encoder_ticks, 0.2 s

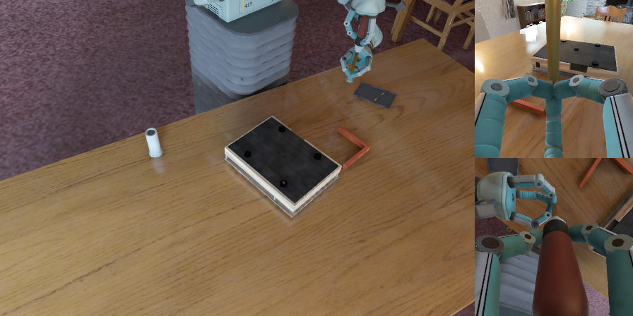R joints 117 -4 -100 67 -97 110 -60, 500 88 333, 1 0 -100, 6 -100 0, 25, tips 0 -21 145, 23 12 146, -12 7 142. L joints 33 50 -47 111 -72 28 -126, 508 89 180, 41 -91 -12, -77 -41 50, 0, tips 0 7 132, 6 -4 133, -7 -4 132. Torso joints 334. Base. Camera 1080 -875 1002, -49 40 -77, 62 78 1
3376,2005,910,2813,946,3294,1361,25,0,-21,145,23,12,146,-12,7,142,2428,2618,1511,3308,1233,2363,619,0,0,7,132,6,-4,133,-7,-4,132,334,0,0,2048

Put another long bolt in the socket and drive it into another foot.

3381,2006,911,2813,947,3298,1360,10,2,1,133,-9,-13,120,2,1,133,2428,2618,1512,3308,1233,2363,620,0,0,4,130,2,-1,130,-3,-2,129,334,0,0,2048
